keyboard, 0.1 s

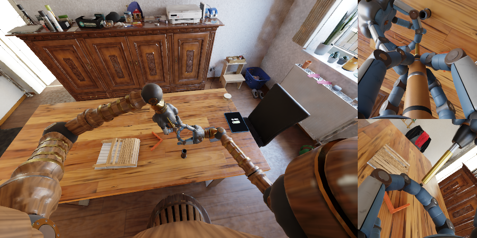R -14 725 429, -100 5 -1, -1 -2 100, 0, tips 0 -6 162, 131 0 168, 0 7 162, -131 0 169. L -39 601 414, 23 96 12, -23 18 -96, 23, tips 0 21 178, 21 0 178, 0 -22 178, -22 0 178. Base. Camera 990, 0 79 61, 100 0 0

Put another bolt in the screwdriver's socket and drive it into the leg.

R> r1 L> x15
